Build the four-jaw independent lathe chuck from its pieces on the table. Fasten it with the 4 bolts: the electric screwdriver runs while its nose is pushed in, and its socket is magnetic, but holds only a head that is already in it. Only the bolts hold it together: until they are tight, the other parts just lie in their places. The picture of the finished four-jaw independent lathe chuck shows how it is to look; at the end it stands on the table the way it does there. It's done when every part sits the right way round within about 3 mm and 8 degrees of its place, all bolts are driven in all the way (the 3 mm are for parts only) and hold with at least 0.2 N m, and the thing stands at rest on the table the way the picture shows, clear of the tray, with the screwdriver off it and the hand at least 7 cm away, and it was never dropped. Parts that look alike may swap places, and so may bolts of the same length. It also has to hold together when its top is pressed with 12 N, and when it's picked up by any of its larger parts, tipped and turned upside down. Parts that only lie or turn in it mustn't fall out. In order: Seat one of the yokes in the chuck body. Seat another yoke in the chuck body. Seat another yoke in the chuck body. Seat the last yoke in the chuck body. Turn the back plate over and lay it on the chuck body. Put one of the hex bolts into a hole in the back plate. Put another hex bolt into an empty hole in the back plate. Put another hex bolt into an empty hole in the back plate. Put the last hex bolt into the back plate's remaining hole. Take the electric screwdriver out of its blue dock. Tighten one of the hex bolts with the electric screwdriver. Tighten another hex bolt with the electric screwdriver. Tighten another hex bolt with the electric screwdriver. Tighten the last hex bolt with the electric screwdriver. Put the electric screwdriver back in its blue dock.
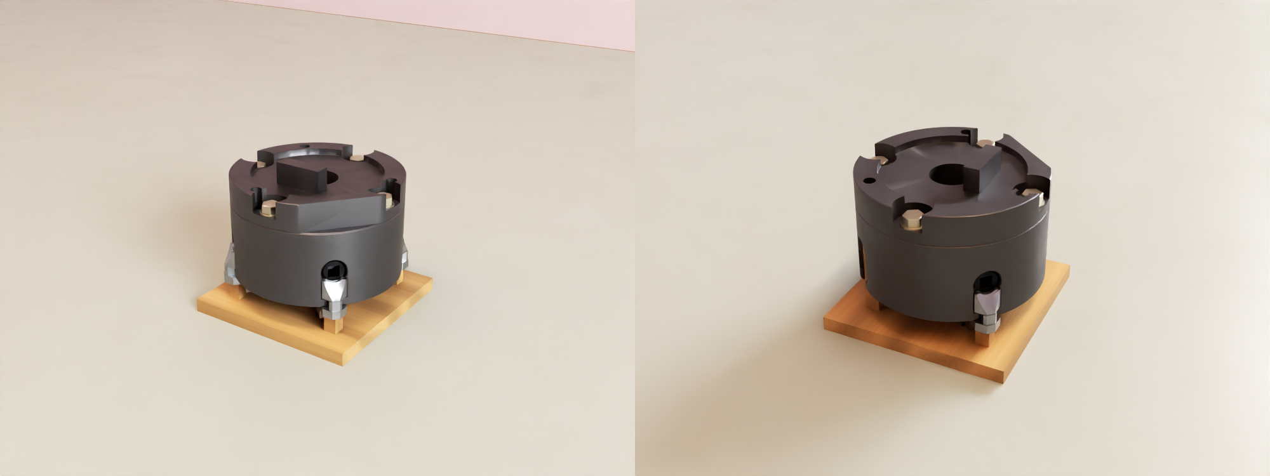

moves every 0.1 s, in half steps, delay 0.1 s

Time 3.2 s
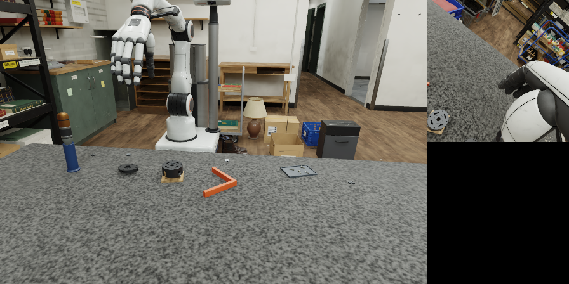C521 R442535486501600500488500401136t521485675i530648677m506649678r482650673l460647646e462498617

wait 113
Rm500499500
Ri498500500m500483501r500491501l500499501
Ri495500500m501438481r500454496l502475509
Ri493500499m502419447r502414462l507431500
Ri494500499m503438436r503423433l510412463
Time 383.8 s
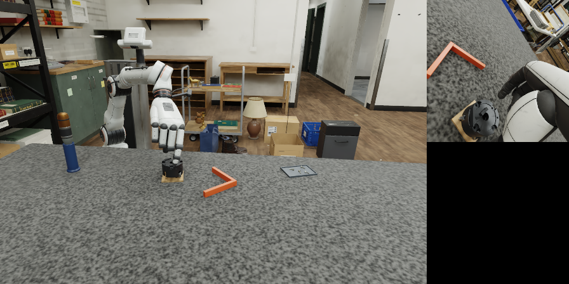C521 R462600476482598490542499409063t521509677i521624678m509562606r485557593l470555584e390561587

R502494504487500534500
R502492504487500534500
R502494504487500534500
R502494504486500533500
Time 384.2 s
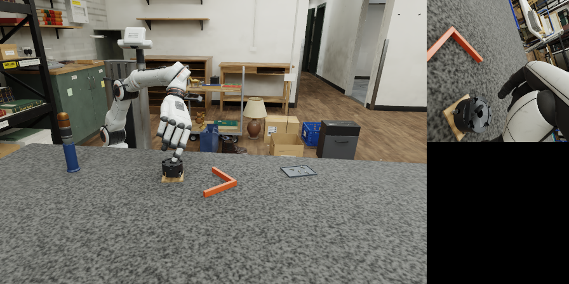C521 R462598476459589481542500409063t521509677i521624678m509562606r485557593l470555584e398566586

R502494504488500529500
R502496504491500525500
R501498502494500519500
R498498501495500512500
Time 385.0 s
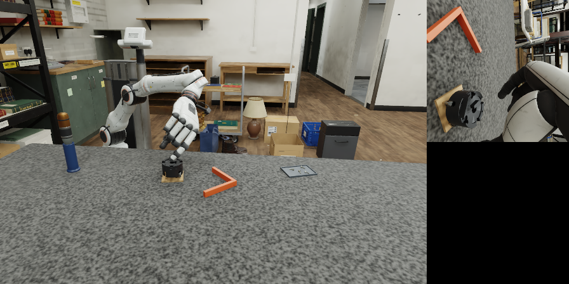C521 R462597475440575472542500409063t521509677i521624678m509562606r485557593l470555584e404570586

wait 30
Rt500499500i500502500
Rt500494501i500508501
Rt500485500i500515500
Rt501485500i501514500
Rt501484498i501514498
Rt500489498i500509498
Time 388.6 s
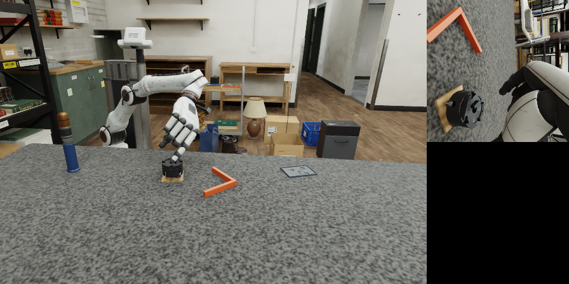C521 R462597475440575472542500409087t521493677i521641678m509562606r485557593l470555584e404570586

hold
hold
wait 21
Rt500509501i500496501
R496496502t500514501i500491501
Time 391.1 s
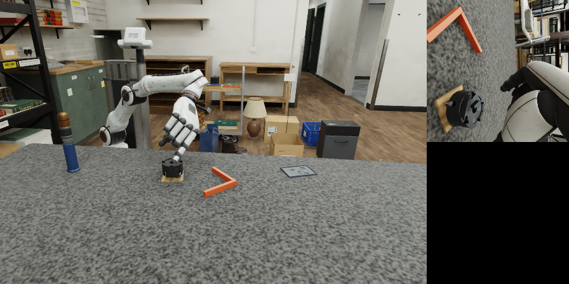C521 R462597475440575472542500409096t521486675i521645677m509562606r485557593l470555584e404570586

R493494504502498499500t500516501i500488501
R488490504503498496500t500513500i500490499
R484486504502498495500t500514500i500490499
R480486506503498494500t500514500i500489500
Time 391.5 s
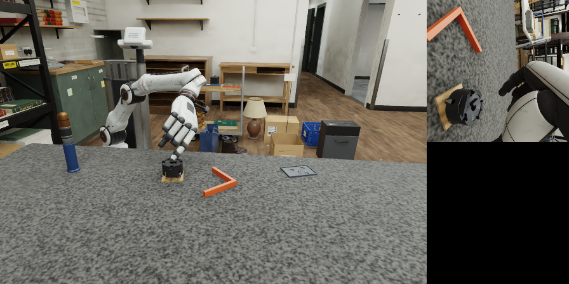C521 R460595476442576473543500410069t521505676i521630678m509562606r485557593l470555584e402567587

R480488509505498493500t500514500i500487500
R479486507504498491500t500511497i500487500
R480486506504498491500t500510493i500488495
R480484504504498491500t500509486i500488486
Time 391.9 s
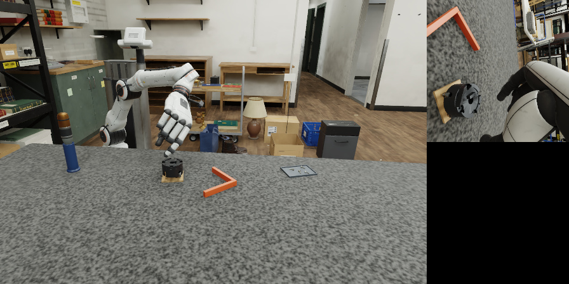C521 R456593477446580474544501410045t521522673i521613677m509562606r485557593l470555584e396563589

R480486504504498491500t501508485i500494491
R480488504503498494500t500503492i500496491
R480488506503498494500t500508492i502491490
R479490507504498491500t500501497i501497493
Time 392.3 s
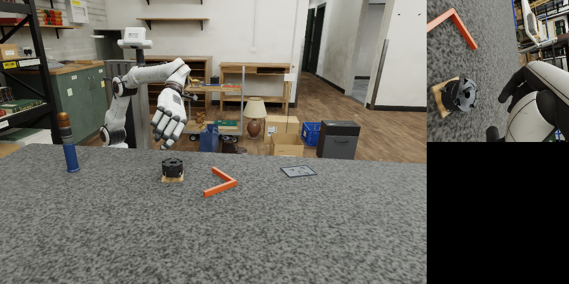C521 R452591478451584476546501411031t522530660i522603662m509562606r485557593l470555584e392560591

R479490507504498491500t502503495
R480490506502498492500i500499498
R480490506502496492500t502505498i501496497
R479486507502496492500t500502500
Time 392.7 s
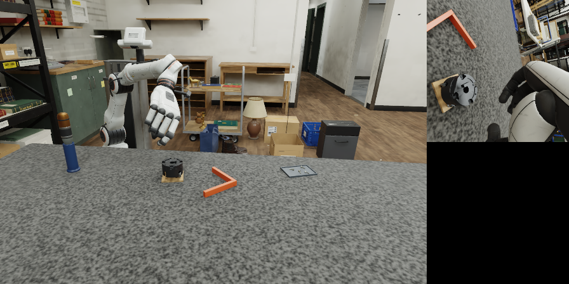C521 R449590479457587477548501412026t524534655i523599657m509562606r485557593l470555584e386557593

R479486507503498494500t500505500i501495500
R479488507503498494500t500505500i501490500
R478490505502498492500t501508499i501488500
R480486506502498492500t501510500i501489500
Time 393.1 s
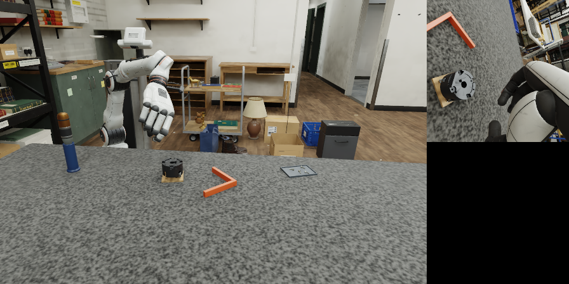C521 R444588480462590478550500413014t524540655i525590657m509562606r485557593l470555584e382554596

R480488506502498492500i501495500
R479490507502498492500t500506500i500497500
R479490507501498493500t500495499i501497499m500500499
R483490507501500493500t500500498i501492497m500500496r500500497l500501498
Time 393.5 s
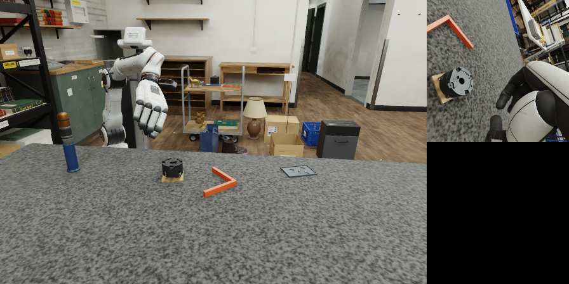C521 R441586481467592480551499414003t525549655i525584657m509562606r485557593l470555584e379553598

R485492506502500495500t501507496i502489495m500499495r500500496l501501496
R488494504m500500495r500500496
R490496503501498497500t500502502i499506503m499500503r500500503l500500502
Ri498509504m500500503r500500503l499499503
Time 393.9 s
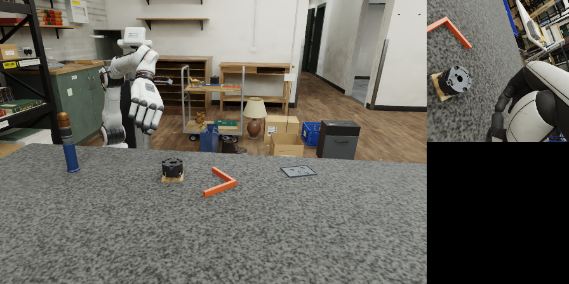C521 R439585481470593480552498414000t525553652i527575653m509561601r486557590l470556581e375551600

Rm500500503
Rm500500502r500500501l500500501
hold
hold
B500501500
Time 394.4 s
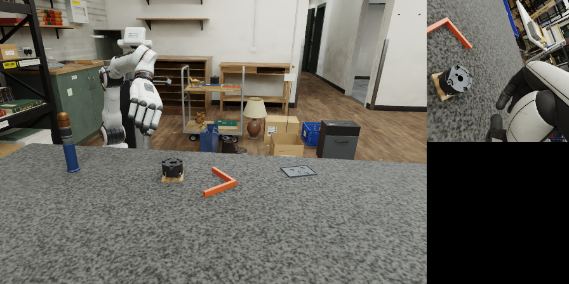C521 R438585481471594480552498415001t525550655i525584657m509561605r486557593l470556584e375551600

B499506500
B498514500
B496522500
B495529500
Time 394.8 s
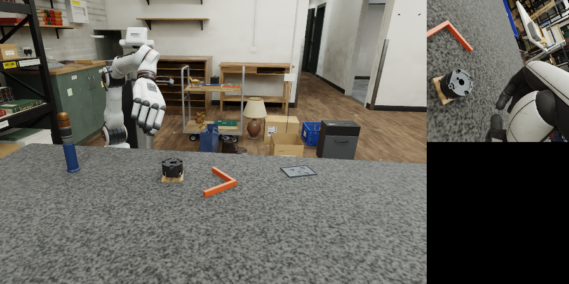C521 R444585482471594480552498415001t525550655i525584657m509561605r486557593l470556584e380551601

R499498503 B494535500
B493542499
B491548499
B490553500
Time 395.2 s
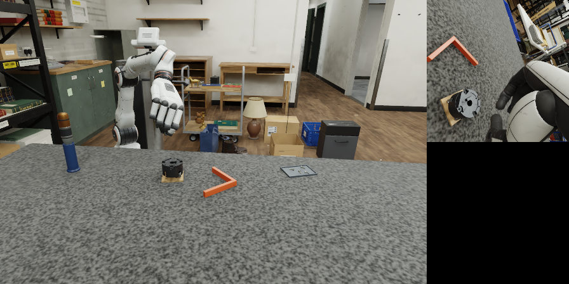C521 R462585483471594480552498414001t525550655i525584657m509561605r486557593l470556584e398551602

B490558500
B490562499
B489566499
B488567500
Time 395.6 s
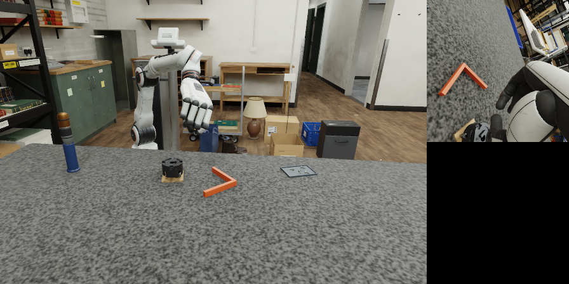C521 R488585484471594480552498414001t525550655i525584657m509561605r486557593l470556584e425551603

B488570500
B488571500
B488570499
B488569499
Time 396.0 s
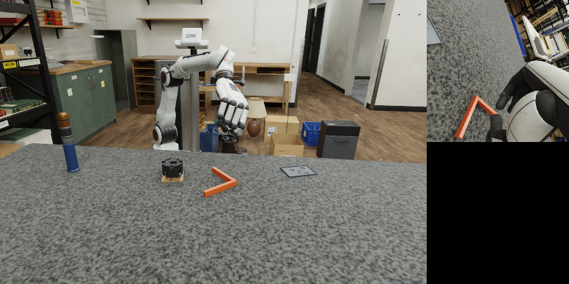C521 R519585486471593480552498414001t525550655i525584657m509561605r486557593l470556584e456551605

B488567500
B489564500
B489562499
B490558499
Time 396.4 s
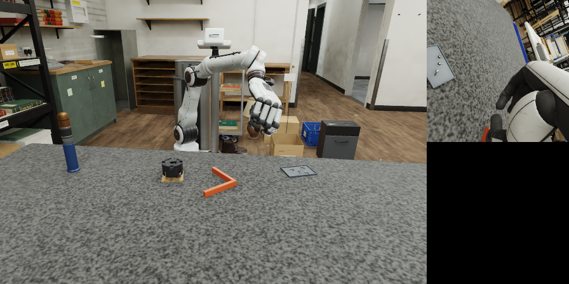C521 R548585488470593480551498414001t525550655i525584657m509561605r486557593l470556584e485551607

B491554500
B492548500
B492542500
B494535500
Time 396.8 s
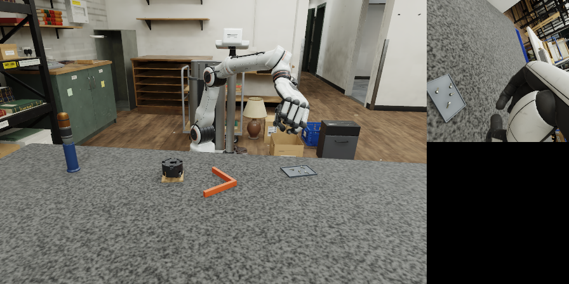C521 R567585489470593480551498414001t525550655i525584657m509561605r486557593l470556584e502551608

B495529500
B496522500
B497514500
hold
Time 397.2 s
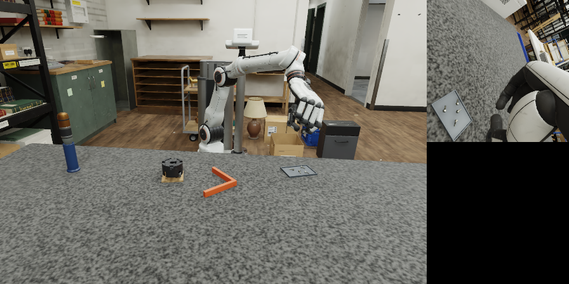C521 R580585490470593480551498414001t525550655i525584657m509561605r486557593l470556584e517551609

hold
hold
hold
hold
hold
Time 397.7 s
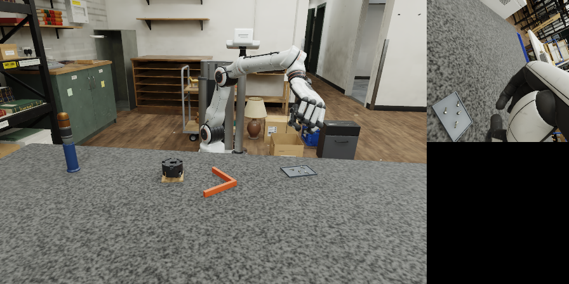C521 R580585489470593480551498414001t525550655i525584657m509561605r486557593l470556584e517551609

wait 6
R495504503501500497500
R489510506502500495500
R478520510504502491500
R469530510509502486500
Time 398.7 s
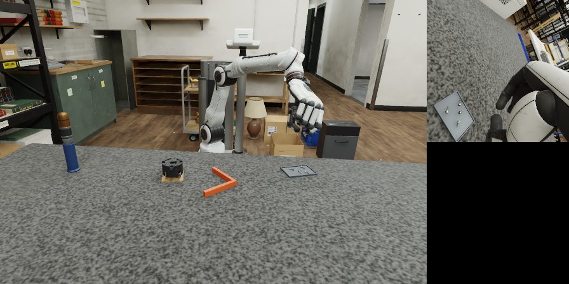C521 R578588490474595482551498414001t525550655i525584657m509561605r486557593l470556584e514550611

R460544510511502483500
R455550513512502480500
R452556516514502479500
R454556515514502479500
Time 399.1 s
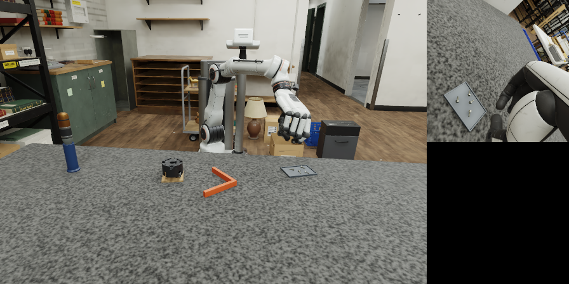C521 R569599493487599491550499413001t525550655i525584657m509561605r486557593l470556584e508548616

R459550513510502481500
R465542512509502484500
R472530508508502489500
R478520505505502493500
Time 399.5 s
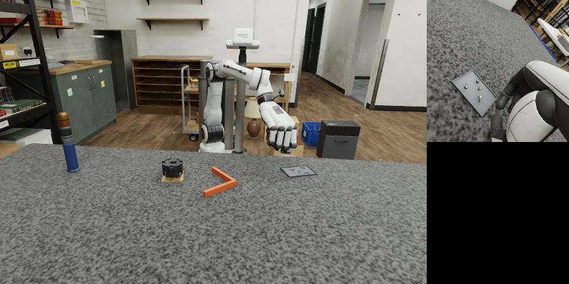C521 R562609495499600499548500413001t525550655i525584657m509561605r486557593l470556584e504547620

R487508505
R495502503
R498498501500500500500
hold
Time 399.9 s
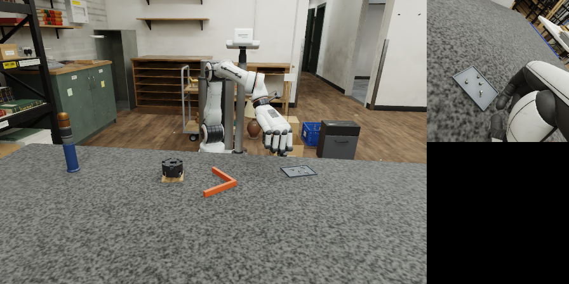C521 R561610496500600500548500412001t525550655i525584657m509561605r486557593l470556584e504547620

hold
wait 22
R500498500500502500500t499501500i500499500
R503498501502504499500
R508496498503508501500t500501500
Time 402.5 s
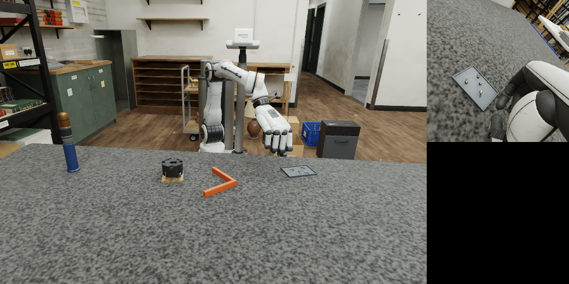C521 R561610496500600500547500412001t524550655i525583657m509561605r486557593l470556584e504547620

R512496493504516503500t500503499i500498499m500501499r500500499l500500499
R517498489504524503500t501505498i501496498m500500496r500500496l500500496
R524496485504528503500t501505498i501495498m500500495l501501496
R527494483504534503500m500500495r500500496l501501496
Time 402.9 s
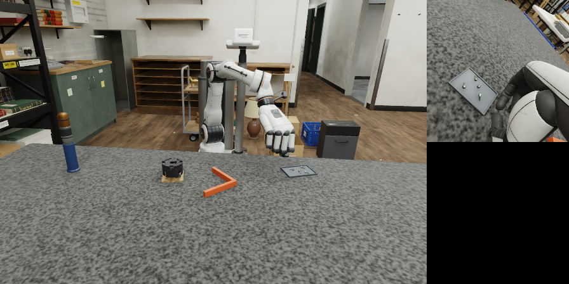C521 R564610494499600503534503406000t525554654i526581655m509562603r486557591l470556582e507548616

R528496485504538503500t499497501i499502501m500500503r500500503l500500503
R528498485502540504500t499496502i499503502m500500503r500500503l500498504
R528500485500542504500
R531502486497544504500m500501503r500500502l500500502
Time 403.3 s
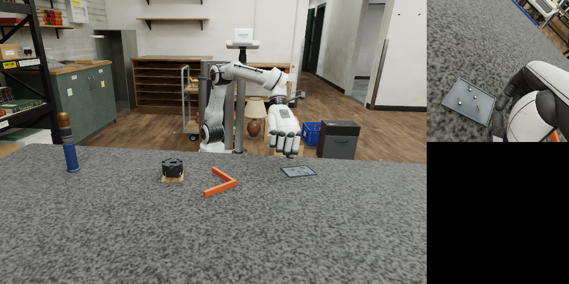C521 R570609490499600506506506400000t524552654i526582656m509561603r486557592l470555583e513550609

R530506488495546503500
R531510490495548503500
R532514492495548503500
R530520493493548504500
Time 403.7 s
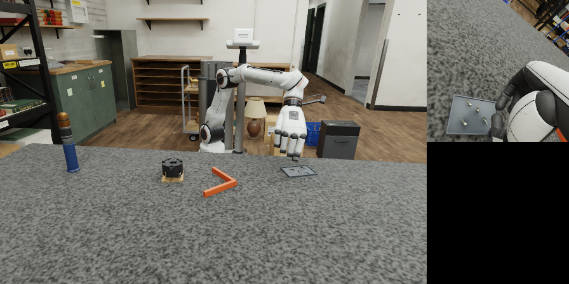C521 R577611488500600503470503405000t524552655i526582657m509562605r486557594l470556585e523555602

R527522495492542502500
R522520495494534501500
R515514499496524502500
R509512500496514502500
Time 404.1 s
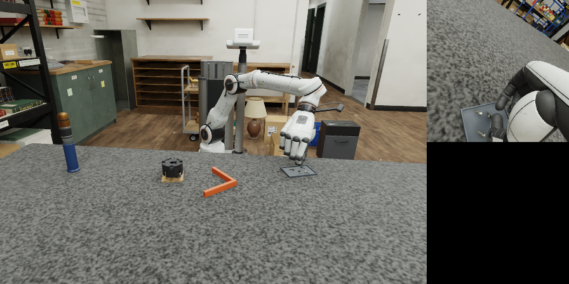C521 R583616486499600498443498418000t524552655i526582657m509562605r486557594l470556585e531560596

R503506501498506501500
hold
hold
hold
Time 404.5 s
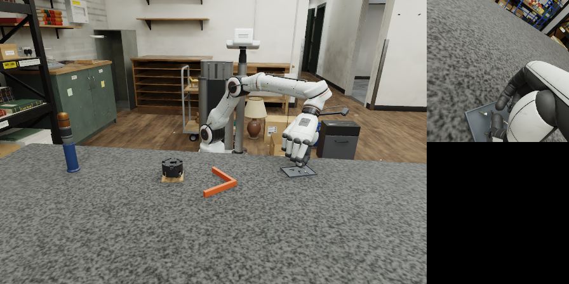C521 R583617486499600497440497420000t524552655i526582657m509562605r486557594l470556585e532561595

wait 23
R501498502
R503500501
R504502500
R505504497
